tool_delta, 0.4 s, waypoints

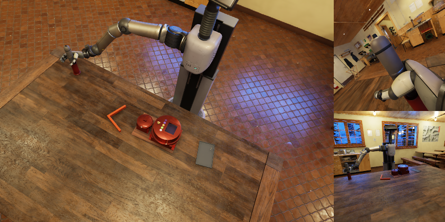R -525 1027 943, -47 13 -87, -88 2 47, 62, tips 13 3 105, 18 77 106, 3 77 105, -10 77 102. Base. Camera 1168, 9 85 52, 100 -10 0

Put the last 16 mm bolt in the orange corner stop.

R500500496500499501509t500495500i500504500m500504500r500504500 B500500500
